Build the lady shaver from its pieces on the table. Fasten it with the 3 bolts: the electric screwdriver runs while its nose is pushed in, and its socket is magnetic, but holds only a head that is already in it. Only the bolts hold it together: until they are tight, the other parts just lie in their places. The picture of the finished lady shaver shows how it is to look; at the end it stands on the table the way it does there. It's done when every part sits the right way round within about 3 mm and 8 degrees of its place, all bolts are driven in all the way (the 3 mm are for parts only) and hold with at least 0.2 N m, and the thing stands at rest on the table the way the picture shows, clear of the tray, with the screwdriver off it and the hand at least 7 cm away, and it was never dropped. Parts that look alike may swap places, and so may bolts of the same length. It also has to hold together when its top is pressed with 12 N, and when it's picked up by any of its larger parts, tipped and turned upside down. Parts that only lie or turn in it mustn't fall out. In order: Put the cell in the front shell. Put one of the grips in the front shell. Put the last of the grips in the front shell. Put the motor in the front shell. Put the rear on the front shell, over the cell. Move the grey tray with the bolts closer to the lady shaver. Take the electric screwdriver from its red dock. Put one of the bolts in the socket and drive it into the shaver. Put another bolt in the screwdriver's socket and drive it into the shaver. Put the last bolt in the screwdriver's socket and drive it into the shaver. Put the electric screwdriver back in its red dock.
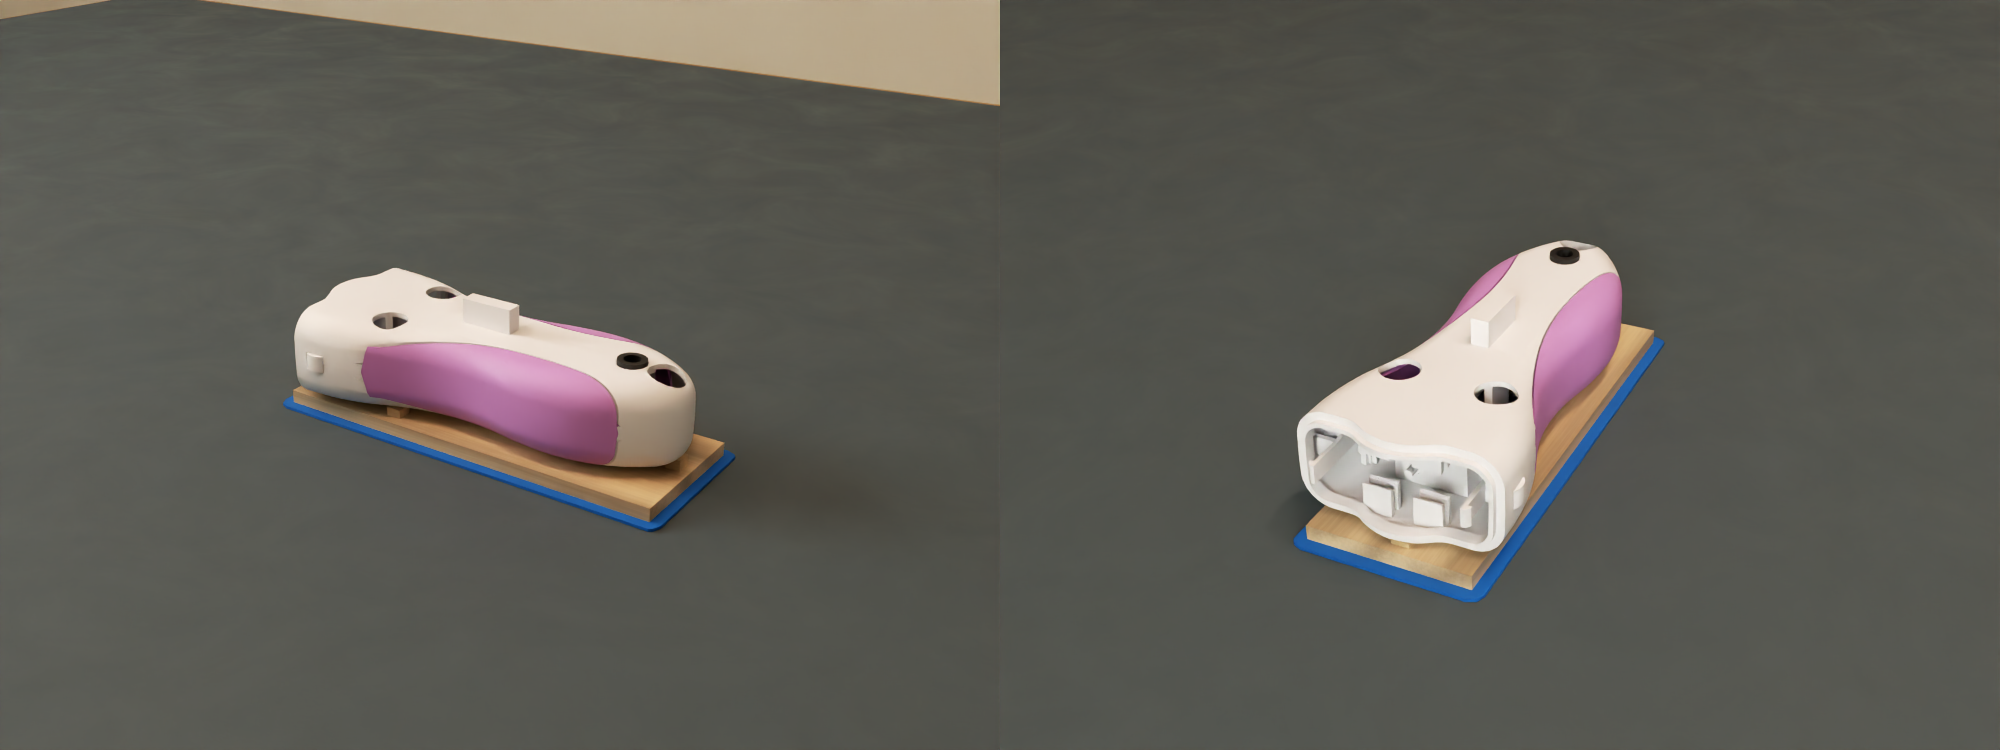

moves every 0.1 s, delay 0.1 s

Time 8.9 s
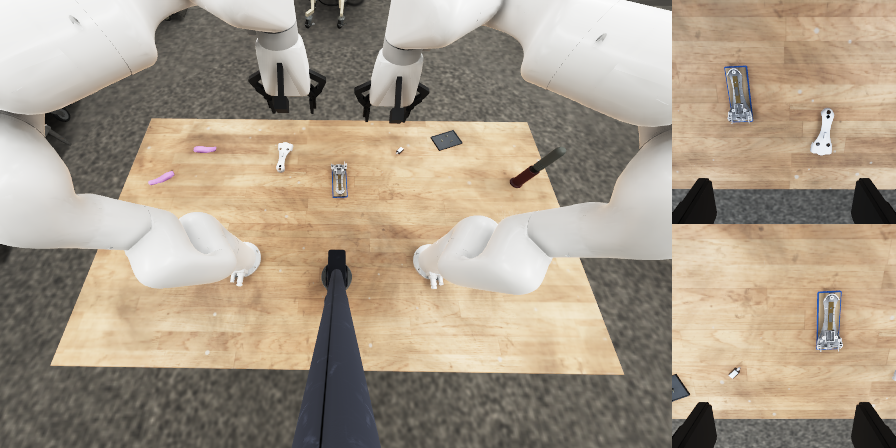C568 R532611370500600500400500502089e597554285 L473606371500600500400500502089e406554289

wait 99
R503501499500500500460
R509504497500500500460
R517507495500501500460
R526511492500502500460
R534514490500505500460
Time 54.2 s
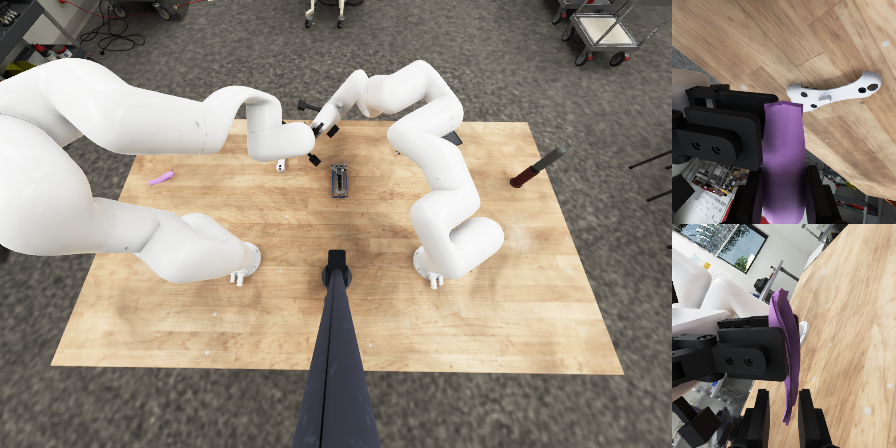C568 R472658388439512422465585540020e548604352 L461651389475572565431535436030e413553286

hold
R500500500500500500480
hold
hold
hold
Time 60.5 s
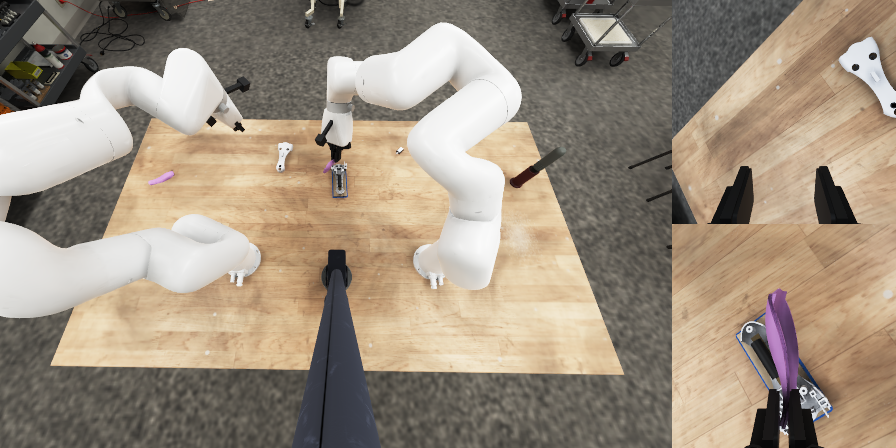C568 R502667381502594466413519545006e546567313 L412635393484589543581536454044e402560266

R515515496518472488500 L463506501499468485500e505496508
R511518497513478490500 L462505501499468485500
R507520499508486492500 L462505500499469486500
R503518500504493496500 L461507499499467487500
R500513499502498499500 L464509497499468488500
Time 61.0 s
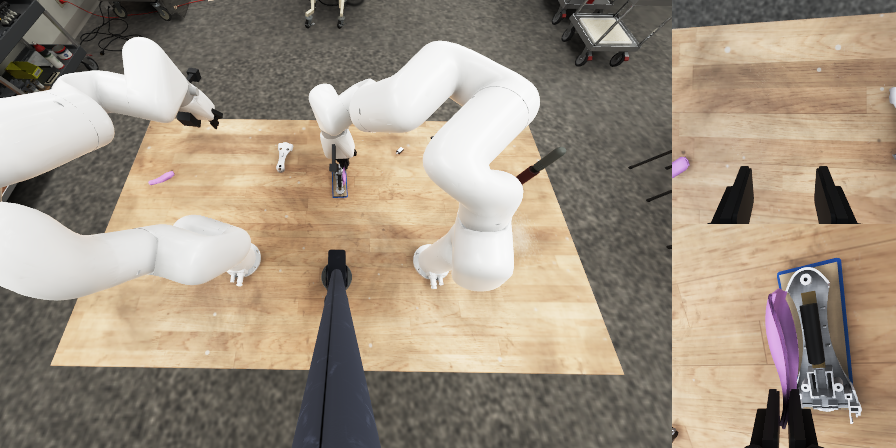C568 R508675380526596494405527514006e546565307 L393638393488593533599511505044e404558270

R500506501 L463510495498468488500
L461511494498467488500
L462514495498468490500
L461516495497467491500
R499500500 L464518496497467491500
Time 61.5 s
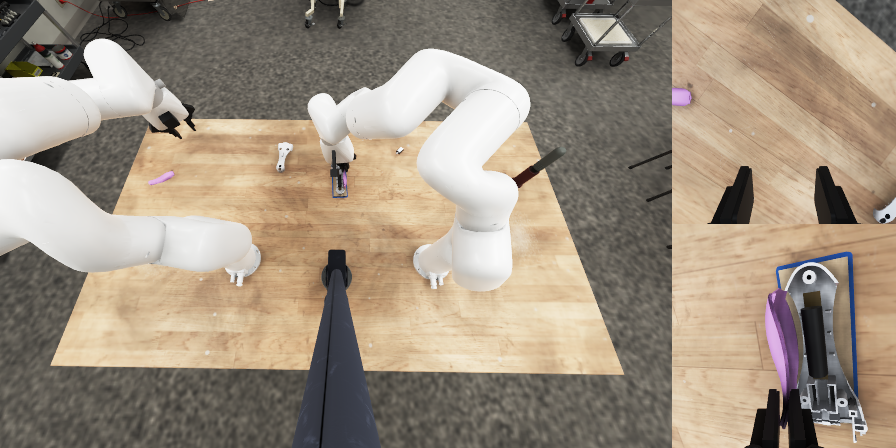C568 R509679380527596496405528513006e544565307 L370645391492597522573491568044e409554284

Re496502498 L464520495497467492500
L464522492497468493500
L464521491497468494500
L463522490496468495500
L466523490496470495500
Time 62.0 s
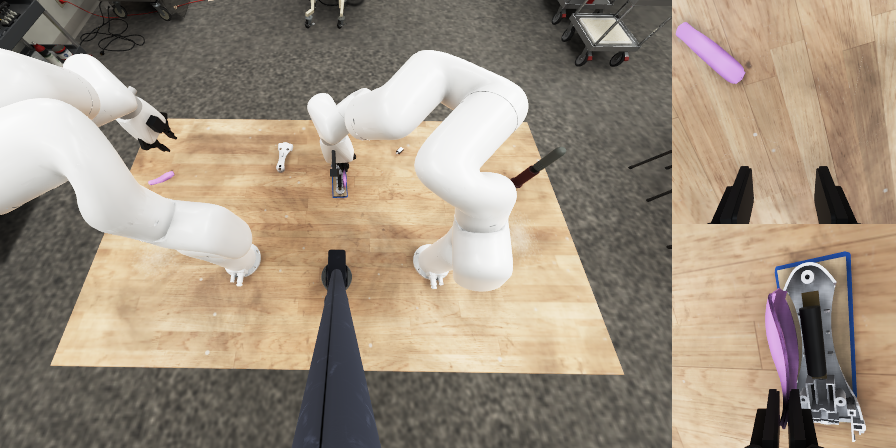C568 R508679380527596496405528513006e544566306 L350656387496599511517489598044e410554304

L467525488497470496500
L468527487496470497500
L470529487496472497500
L473531488497475498500
L478531490497481499500e493517534
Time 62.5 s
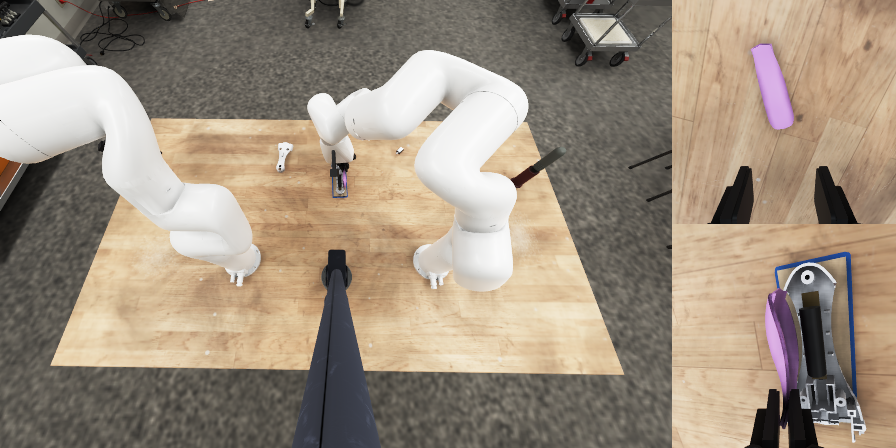C568 R508679380527596496405528513006e544566306 L332671380500600502462498592044e407561325

L487528495498489500500
L494522498500495500500
L498514499
L501507501
hold
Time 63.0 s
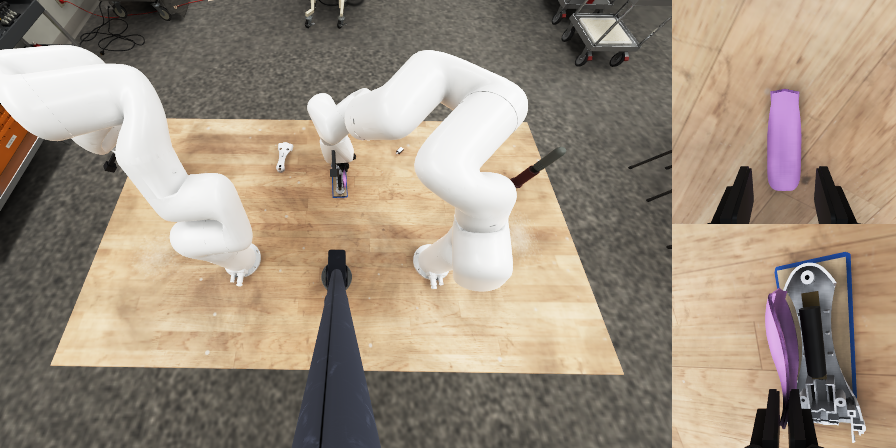C568 R508679380527596496405528513006e544566306 L328683379501600500448500585044e405566333

hold
hold
hold
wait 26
R500501501500500499500
R499502501501499498500
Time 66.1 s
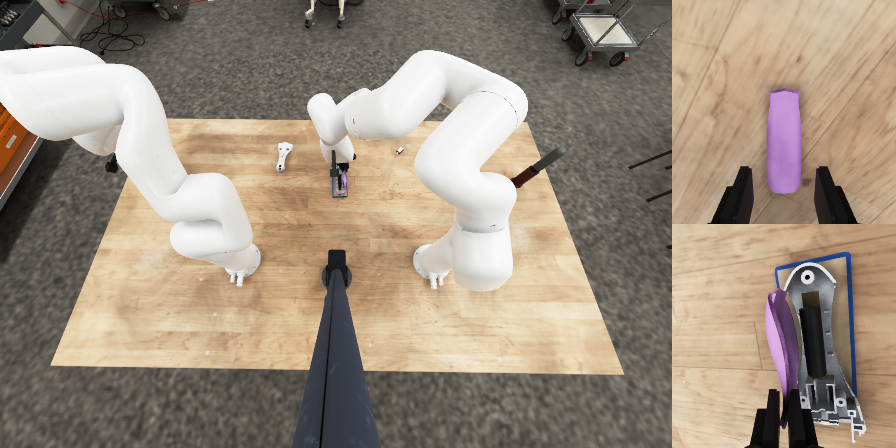C568 R508679380528596496405528513006e543566306 L328683378500600501448500585044e405566333

R499503500
R499503500
R500504500
R500505500
R500505500
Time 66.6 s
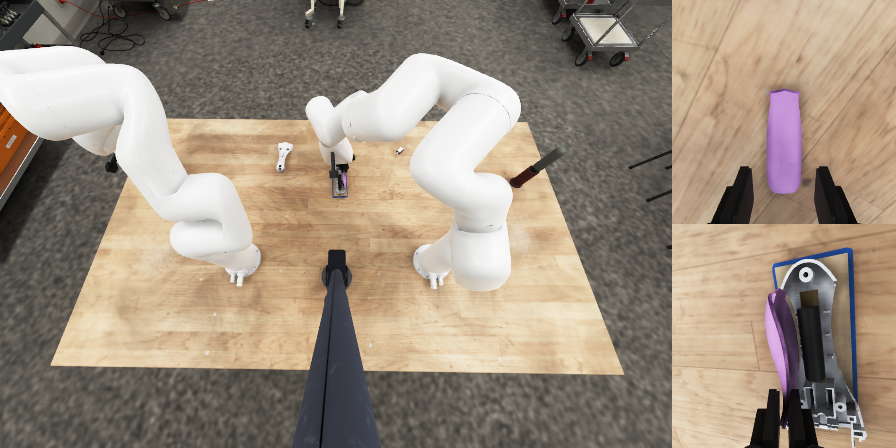C568 R508681380529596497405529512006e542567306 L328683378500600501448500585044e405566333

R501504500
R500503500
hold
R499501500
R499501500
R500502500
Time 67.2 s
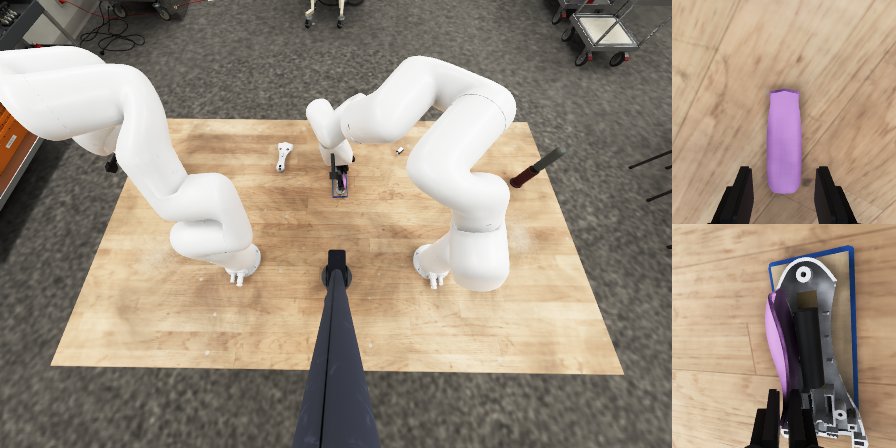C568 R508683380529596497405529512006e541568307 L328683378500600501448500585044e405566333

R501502500
R502502499
R503500500
R503500499
R502501499
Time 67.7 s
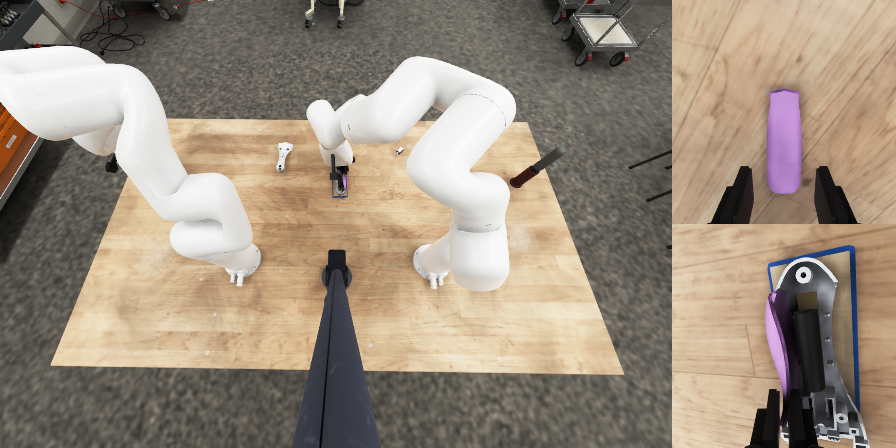C568 R508683380529596497405529513006e542567307 L328683378500600501448500585044e405566333

R501502499
R500503500
hold
hold
hold
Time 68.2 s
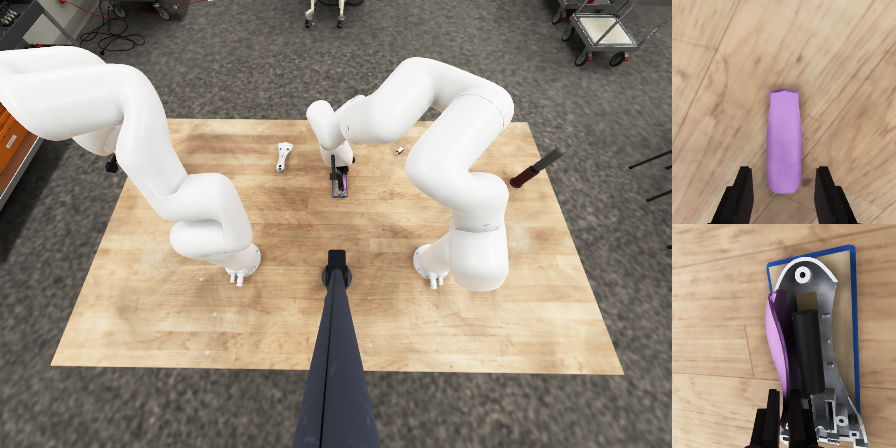C568 R508684380529596497405529513006e541568307 L328683378500600501448500585044e405566333

hold
hold
hold
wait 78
R500500500500500500514 L500502500
R500500500500500500505 L500507500
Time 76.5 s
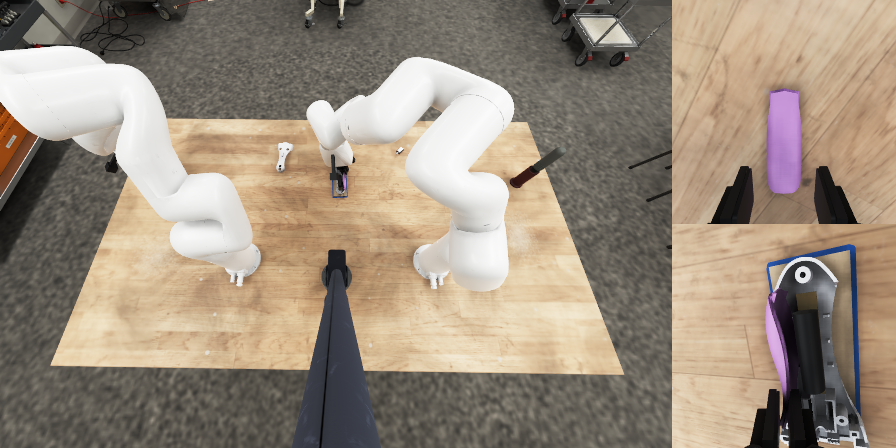C568 R508684380529596497405529513006e541568307 L327683378500600501448500585044e405566333

L500512500499500500500
L500513501
L500511501
L500511499
R499497500 L500508499500500500476
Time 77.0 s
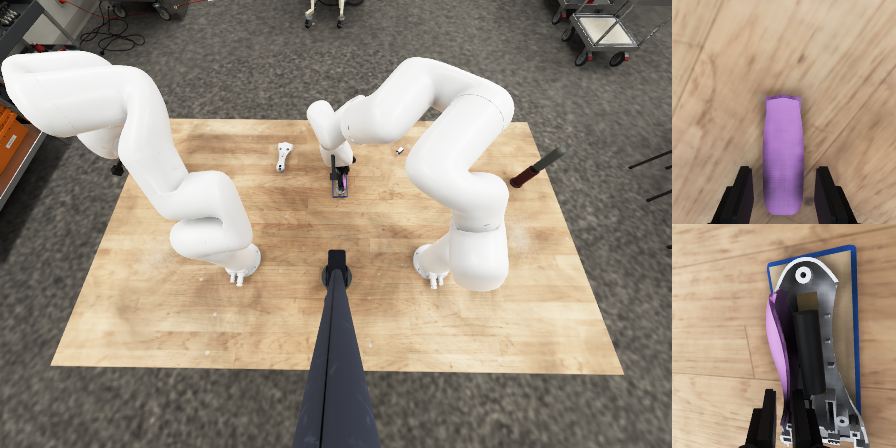C568 R508684380529596497405529513011e541568307 L327690379500600500448500585044e403569337

R497492500
R496488500
R497488500
R497490500 L500500500
R497491500
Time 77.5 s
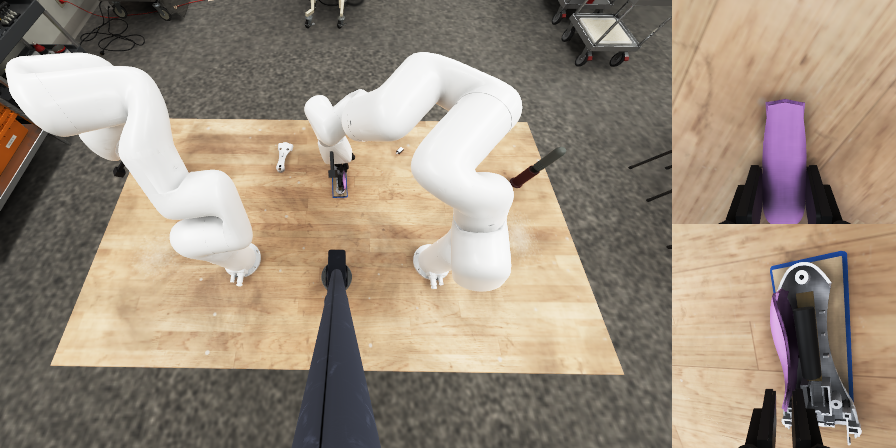C568 R507679380529596497405529513011e543566306 L327690378500600500448501586030e403569338

R498494500
hold
hold
hold
R500500500
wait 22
R500499500 L500499500
R500493500 L500493501
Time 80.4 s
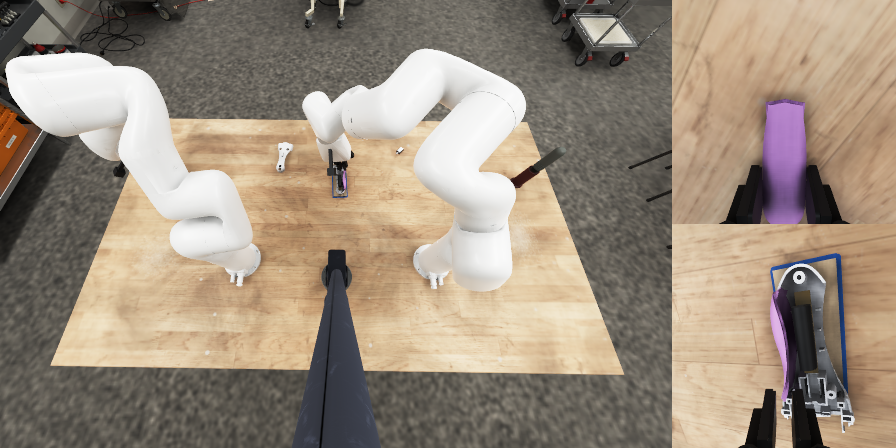C568 R506677380529596497405529513011e543566306 L328691378500600500448501586030e403569337

R500486500501500501509 L500486501
R499475498502502503500 L502478500499503499500
R500467495504505506500 L508472499498507498500
R501458493507508510500 L519470498495515496500
R505456490509511514500 L532473496492523493500
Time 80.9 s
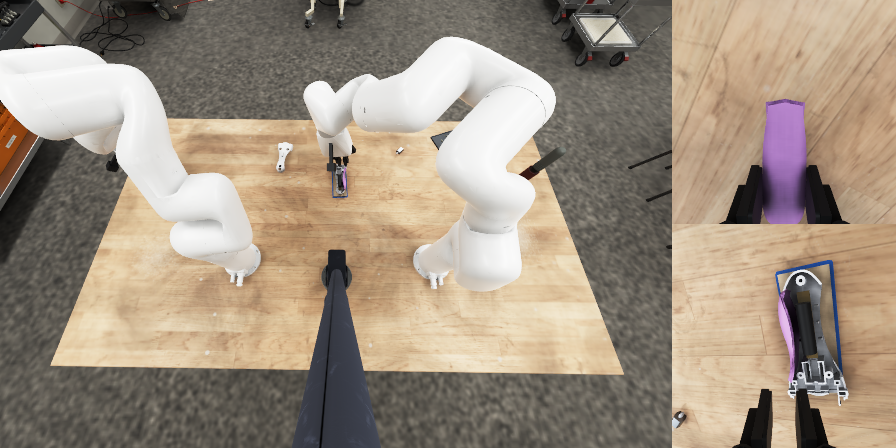C568 R506666379524597500404523517021e552561304 L329681379501600499453502588030e405565332

R504456489510513517500 L538478496491527491500
R504456488509515519500 L540480497491529490500
R502459486508515521500e581501495 L541484496491529488500
R503460486508516523500 L542484496492529487500
R504459486507517526500 L544485496493529485500
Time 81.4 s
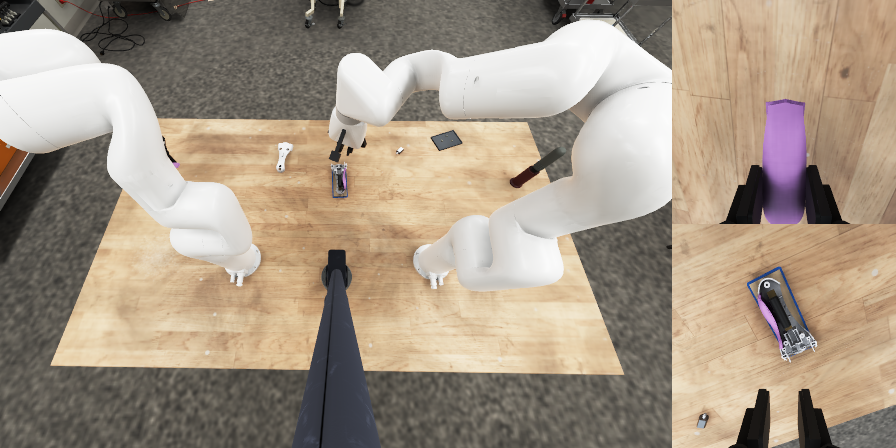C568 R508640372489598517412482545020e600555297 L351668376513597478508521597030e410559322

R501458486506516527500 L545486497494528484500
R501465489504514524500 L544486496495527484500
R500473489502511522500 L547486496496527483500
R498485494501508516500 L547487495496525482500
R496495499500505511500 L547489494496524481500
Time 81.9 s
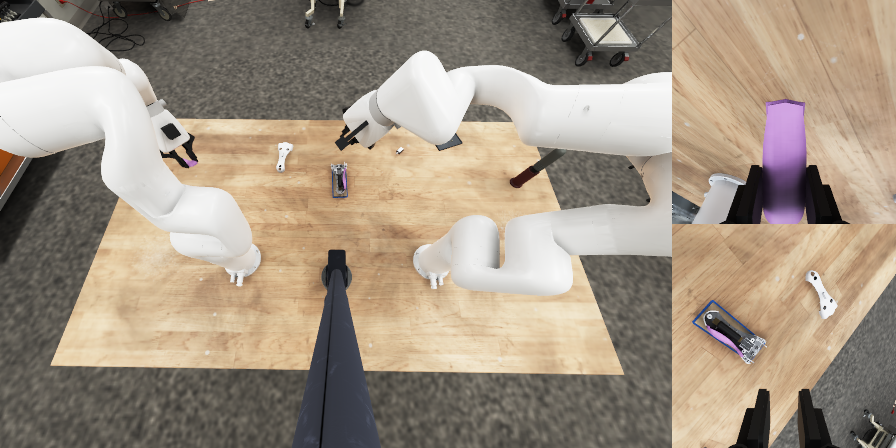C568 R509622365453582533444444561020e623565286 L376661374524588460562518576030e413557318

R495503501500502506500 L546488496497523480500
R496507504 L547487497498523479500
R497507502 L548488497498522478500
R499502502 L548489497498521478500
L549490498499520477500
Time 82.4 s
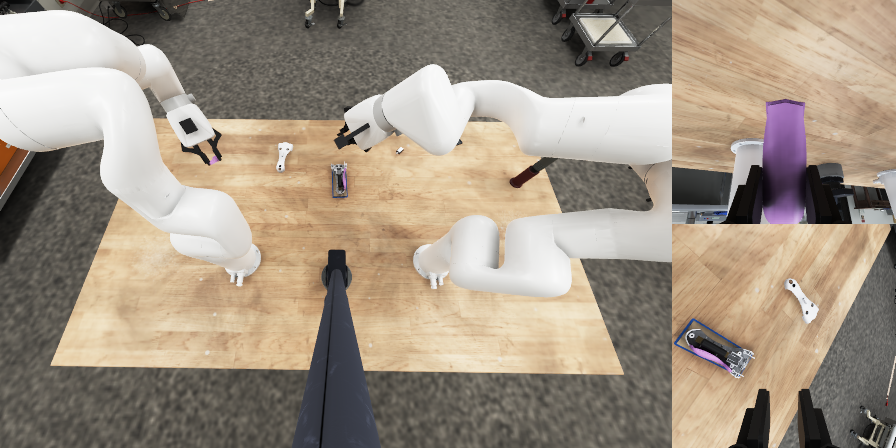C568 R507623366449579535450440563020e622564286 L402654371534575444590491542030e415558320

R500500500 L547490499500518478500
L547490498500517478500
L548489497500516477500
L549488497501514477500
L550488497501513478500
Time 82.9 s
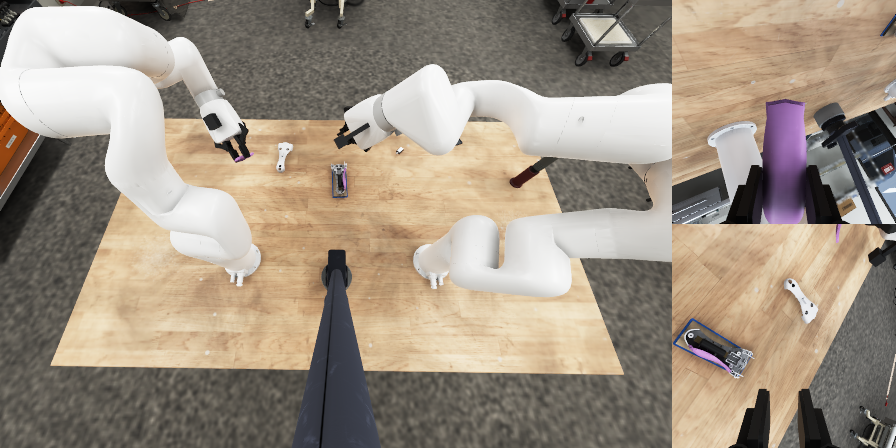C568 R507623366449579534450440563020e622564286 L428648369541560431587453511030e418559323

L550489498501512478500
L550489498501511478500
L550489497501509480500
L551488497502508481500
L550487497502507482500e512503504
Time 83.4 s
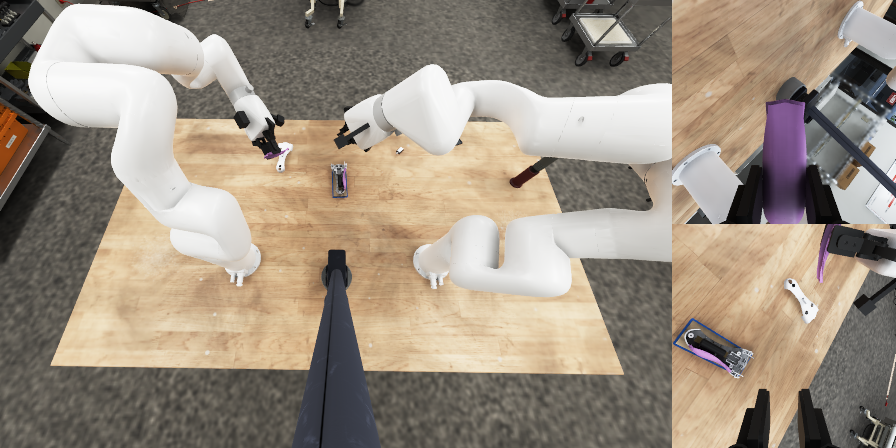C568 R507623366449579534450440563020e622564286 L455641368545544423563422492030e423561327

L549488496502505484500
L547489496501504487500
L544488497501503489500
L539488497501502492500
L532489498500501495500
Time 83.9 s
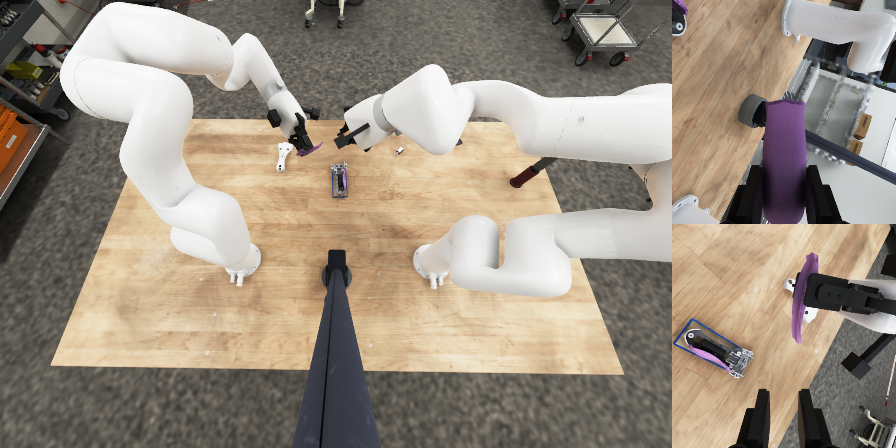C568 R507623366449579534450440563020e622564286 L481635365548535419539409484030e428562329

L523491500500500498500
L516495499
L508497501
L503499500
L500500500
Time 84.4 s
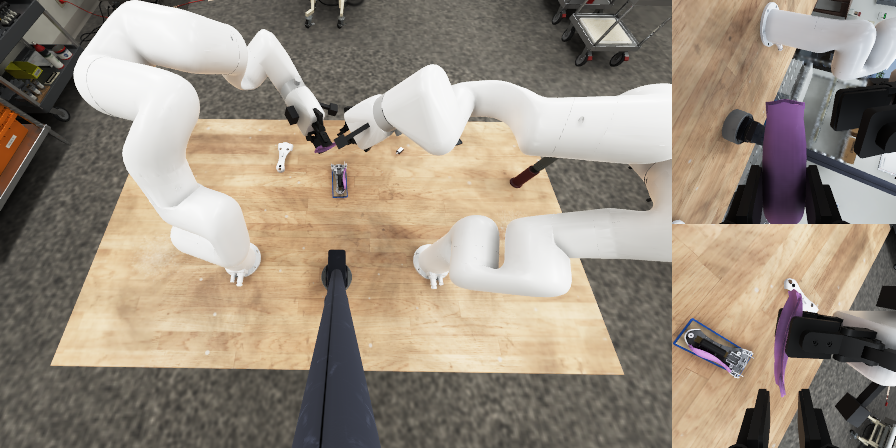C568 R507623366449579534450440563020e622564286 L491631365548533419537408484030e430563329

hold
hold
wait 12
R498504502
R496510505
R494513506
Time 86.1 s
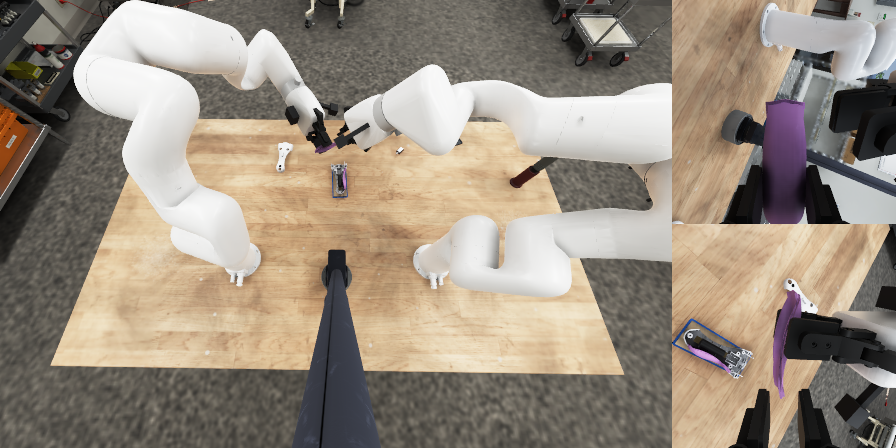C568 R506625367449579534450440563020e620563287 L491631365548533419537408484030e429563329

R493511506
R494509505
R496507504
R497505502
hold
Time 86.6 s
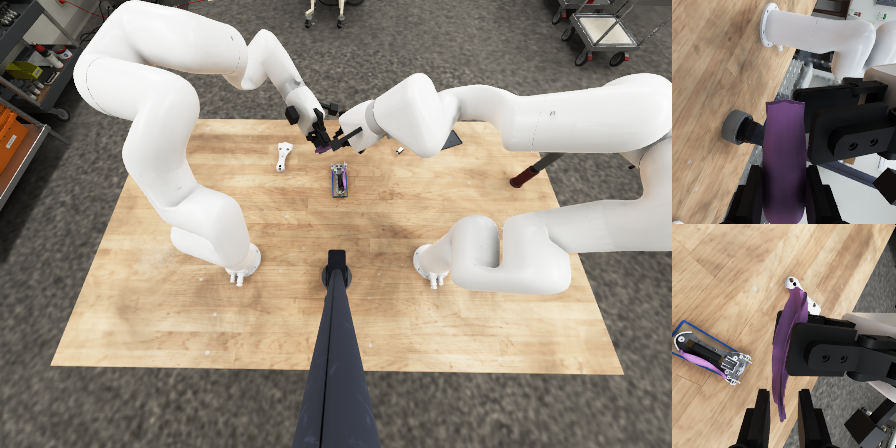C568 R503630369449579534450440563020e615560290 L491631365548533419537408484030e430563329

hold
R500500500500501500480
hold
hold
hold
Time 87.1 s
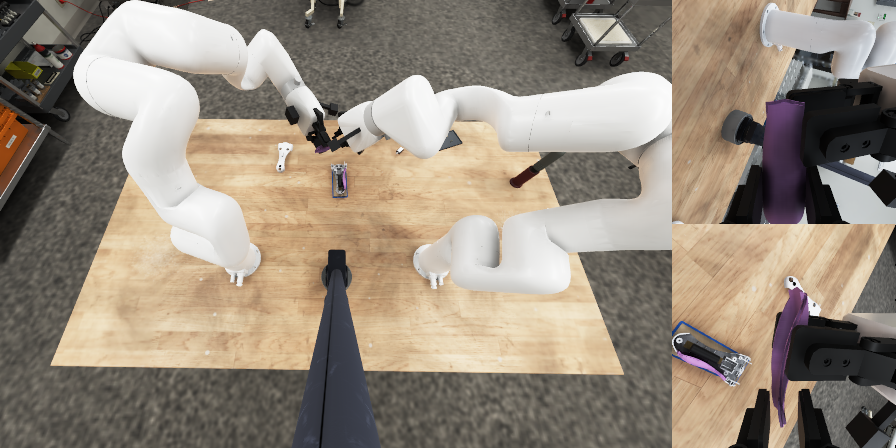C568 R503630369449579535451440563014e614560290 L491631365548533419537408484030e430563329

hold
hold
hold
R500499500
R500499500500500501500
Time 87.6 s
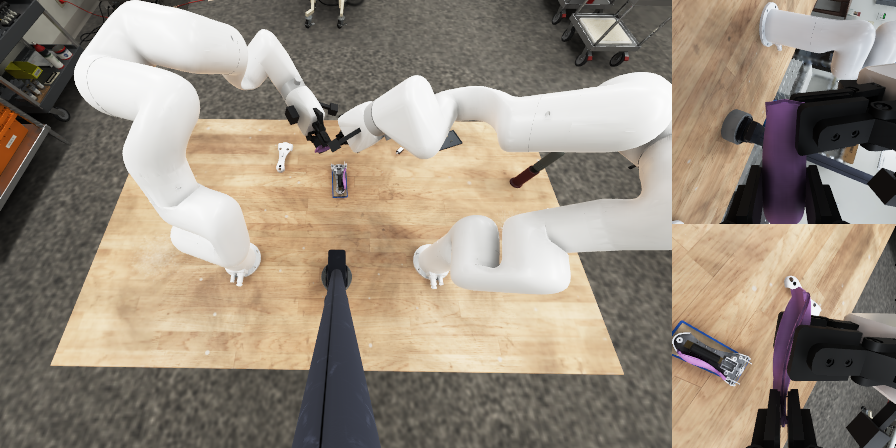C568 R503630369449579535450440563005e614560290 L491631365548533419537408484030e430563329

hold
hold
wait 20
L500501500501500500515
L500501500501500500514
hold
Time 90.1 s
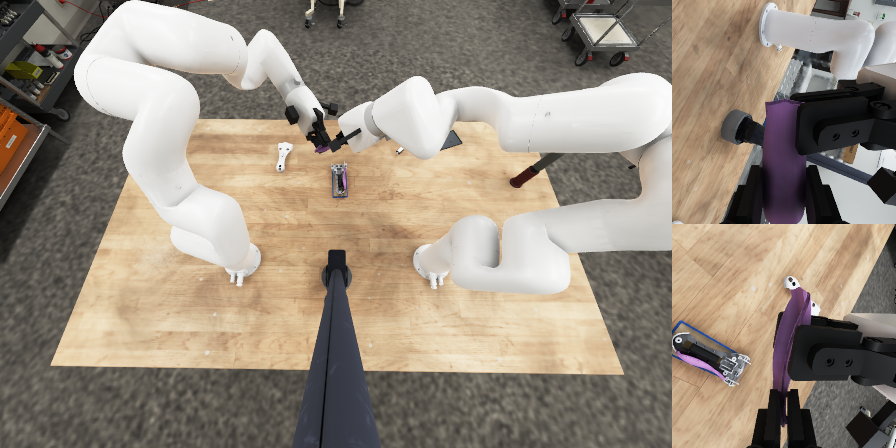C568 R503630369449578535451440563004e614560290 L491631365548533419536408484031e429563329

hold
hold
L500499500
L499498501
L497497505
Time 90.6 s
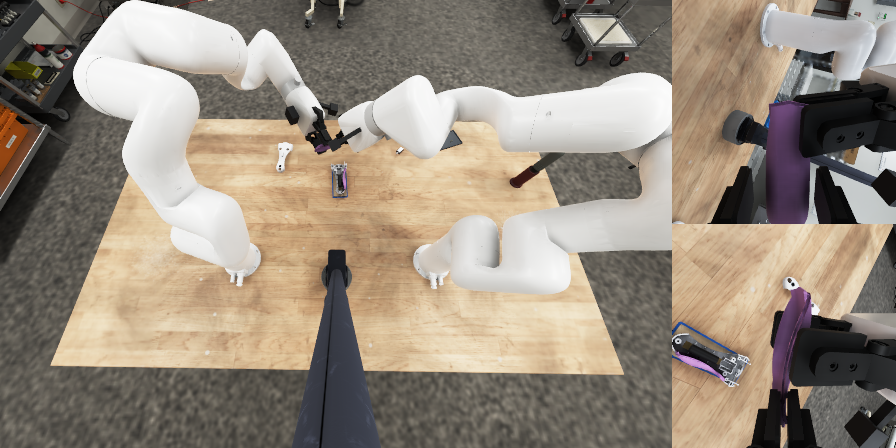C568 R503630369449578535451440563004e615560290 L491631365548534419536408484044e429563329

L494495511
L490493516
R499503501 L485491518
R498509502500499499500 L476492515
R497516504501496497500 L470493511
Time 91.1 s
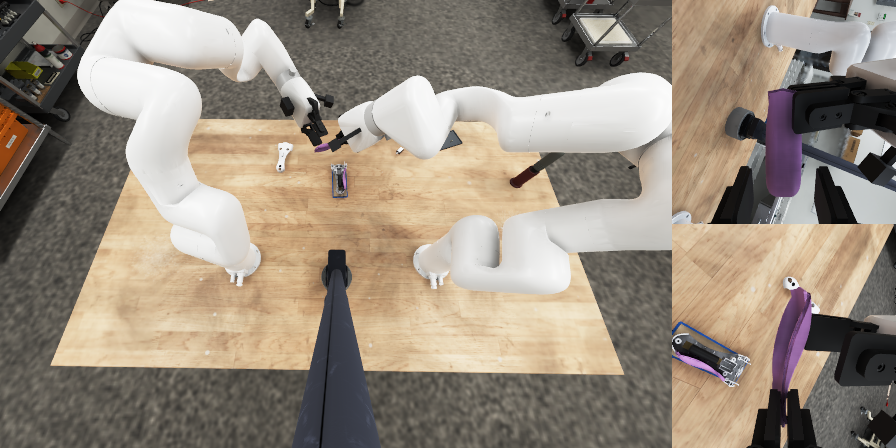C568 R503631370449579535451440563004e613559291 L485627372548534419536408484044e428564332

R496523506501491494500 L472494507
R496529508501484491500 L477495504
R497531510502478488500 L484496504
R497531510502475487500 L491497503
R496530510502473487500
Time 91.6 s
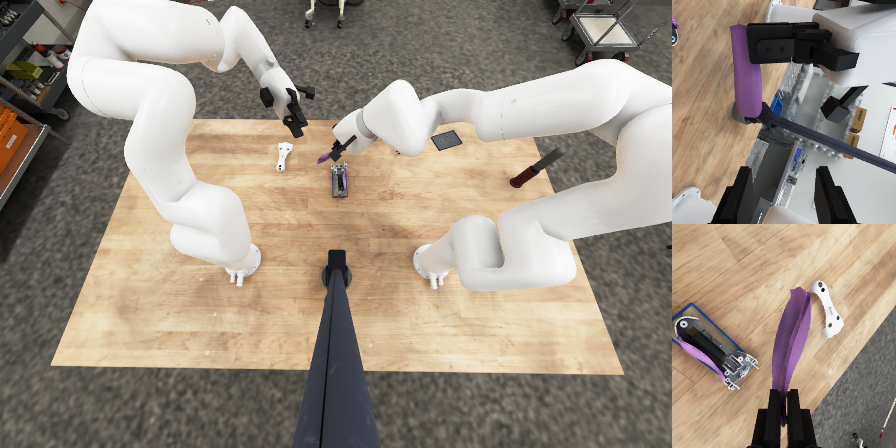C568 R501646374454586523426449544004e603557304 L473625375549534419536408484044e425565333

R496529510501471487500e477502531 L498500501
R497528509500471489500
R498529509500472491500
R499533508499473492500
R500537507499476493500
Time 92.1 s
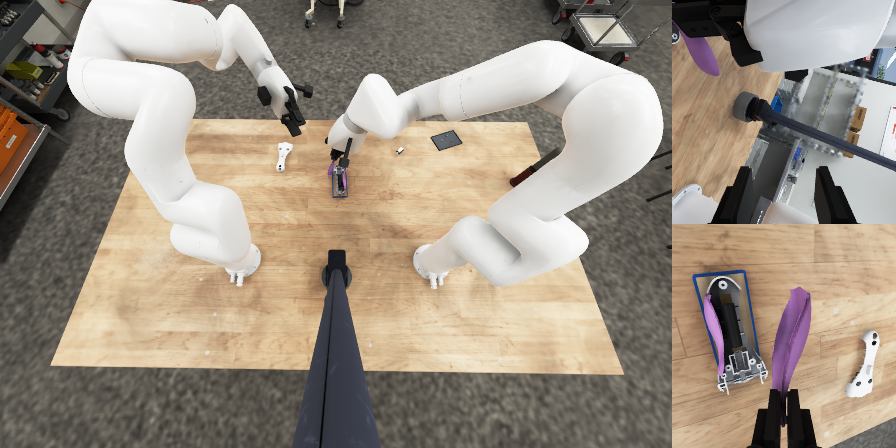C568 R499662379467594501406467496004e593561324 L472624376548534419536408484044e425565334

R500536503499484495500
R499530500499491498500
R500522499
R501514500
hold
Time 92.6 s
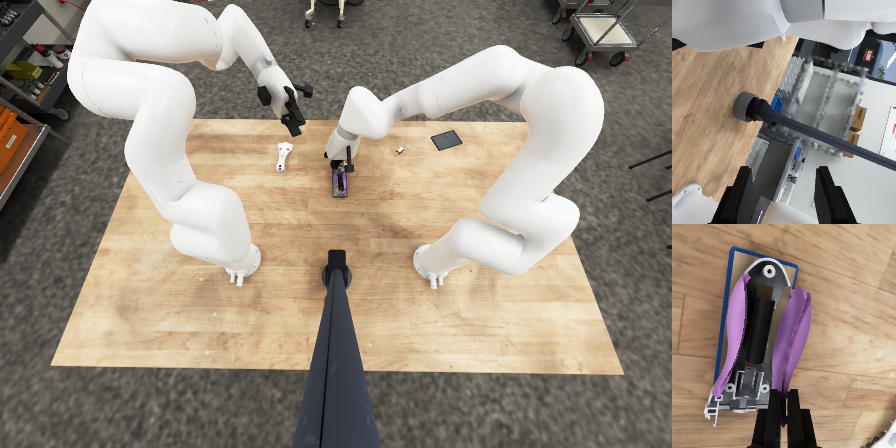C568 R499678380473596492407472476004e591569336 L472624376548534419536408484044e425565334

R500501500
hold
hold
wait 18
R499501500500499501500
R498502500500498502500
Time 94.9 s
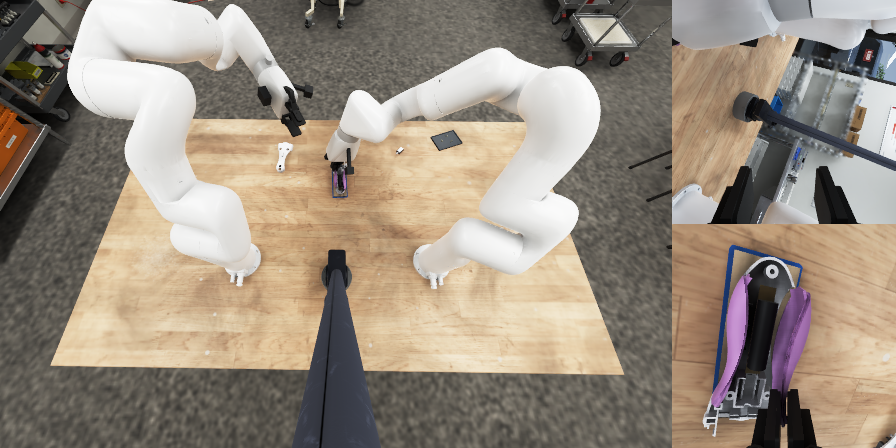C568 R499679380473596493407472476004e592569336 L472624376548534419536408484044e425565334

R499503500
R500504500
R500504499
R500504499
R500504500
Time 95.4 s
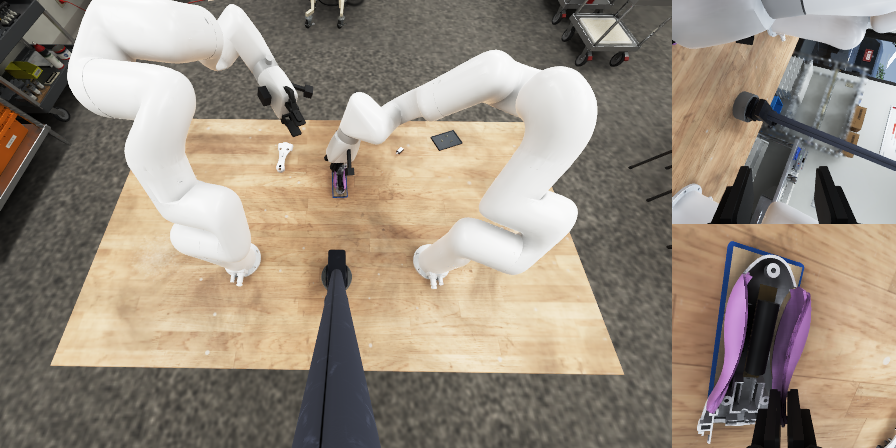C568 R498681380471596492408470475004e592570338 L472624376548534419536408484044e425565334

R500505500
R500504500
R500502500
R500501500
R500501499
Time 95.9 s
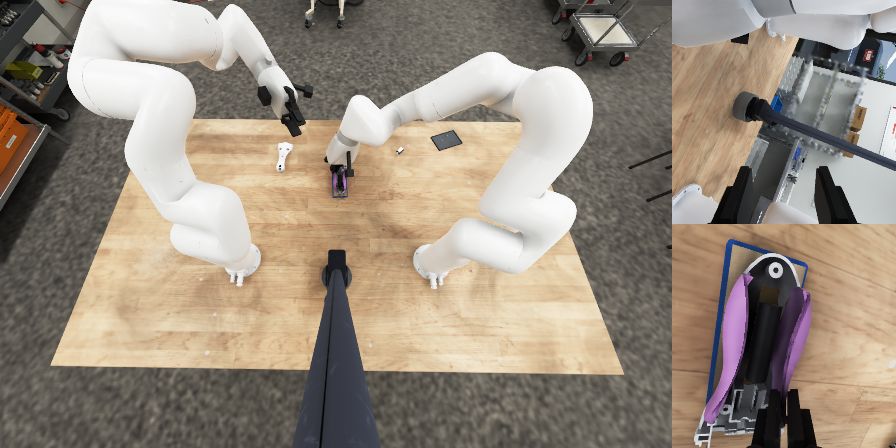C568 R498683380471595492408470475004e591571339 L472624376548534419536408484044e425565334

R501501499
R501502499
R500502500
R498501499
hold
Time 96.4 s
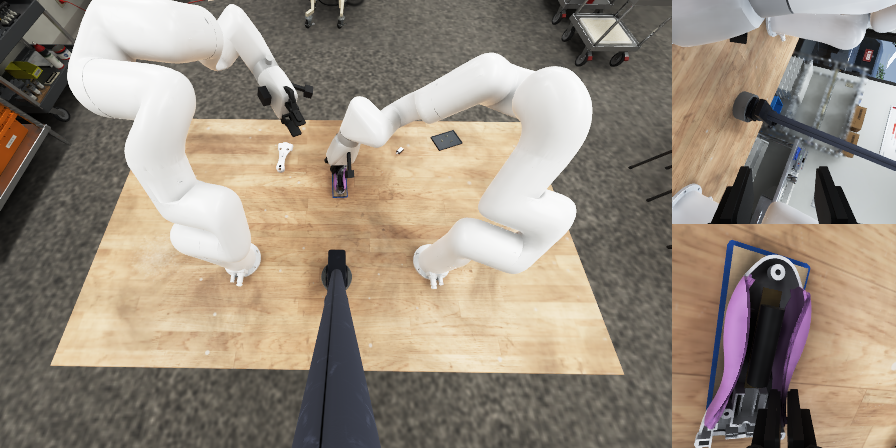C568 R498684380471595492408470475004e591571339 L472624376548534419536408484044e425565334

R498500500
R499501500
hold
R500501500
hold
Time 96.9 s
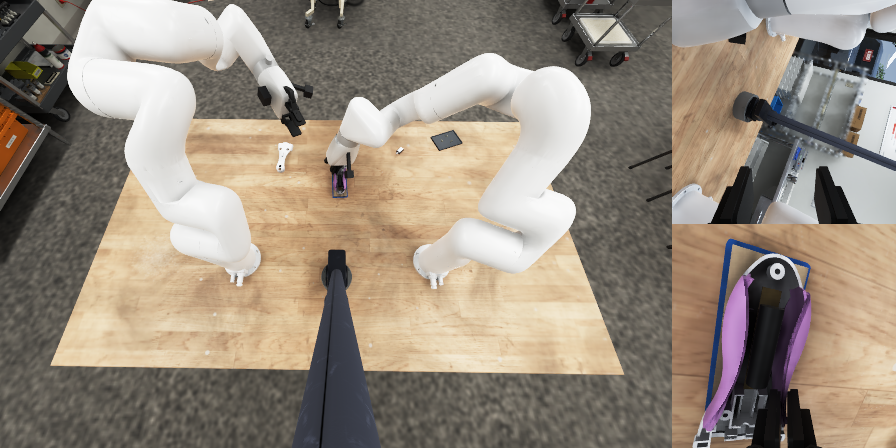C568 R498684380471595492408470475004e591571339 L472624376548534419536408484044e425565334

hold
hold
hold
R500500500
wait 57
R500500500500500500514
R500500500500500500504
hold
R501497500
R502493500
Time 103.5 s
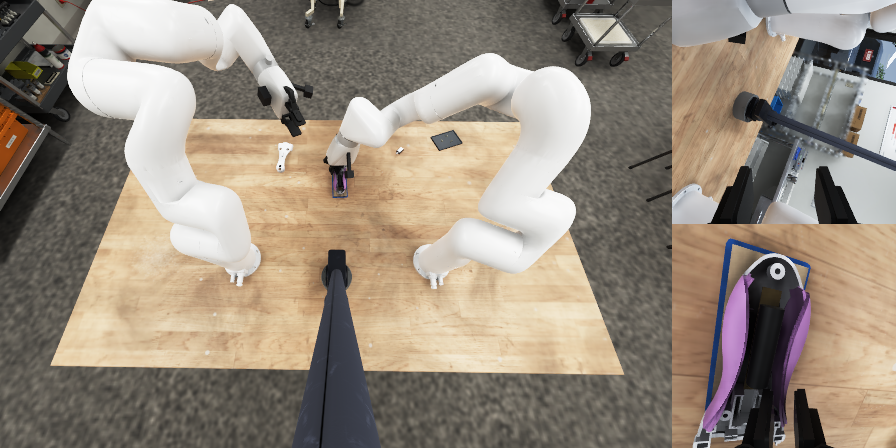C568 R499684380471595492408470475015e592571339 L472624376548534419536408484044e425565334

R504487500
R507483500499503500511
R511480497497510499500e505486480
R516479494494519497500
R518482493492527496500
